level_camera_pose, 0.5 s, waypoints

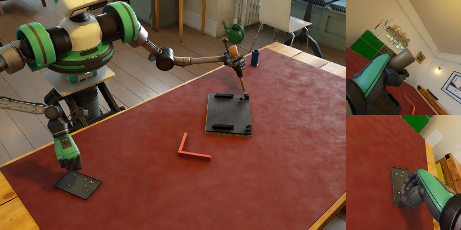R -359 920 960, -1 100 1, 52 1 -85, 0, tips 17 41 107, 19 50 108, 6 44 65, -10 42 58, -22 41 52. L 261 746 1464, -54 -10 -84, -79 41 46, 0, tips 14 -47 121, 23 -44 123, 5 -46 123, -9 -34 66, -21 -36 66. Base. Camera 1720, 0 58 82, 100 0 0
R410730490499600501552501415000t500500500i500500500m500500500r500500500l500500500 L565686616446490416421541546000t500500500i500500500m500500500r500500500l500500500 B500500500

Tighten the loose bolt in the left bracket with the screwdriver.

Rt503515490i503487490l500500501 L570687612448493415417528548000t499482491i495512493m500511493r500497495l500496493
